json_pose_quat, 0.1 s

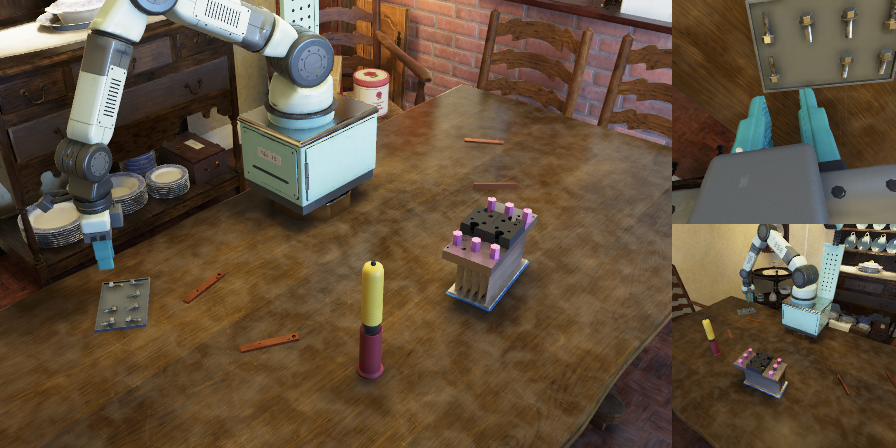R -46 -534 88, -3 0 -100, 84 -54 -3, 26. Camera 1024 -1010 877, -57 61 -55, 73 68 0
{"arm": {"position": [-0.046, -0.534, 0.088], "rotation": [0.009, -0.877, -0.481, 0.014], "gripper": 0.026}}

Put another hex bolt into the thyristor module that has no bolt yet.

{"arm": {"position": [-0.066, -0.540, 0.056], "rotation": [0.001, -0.881, -0.472, 0.003]}}
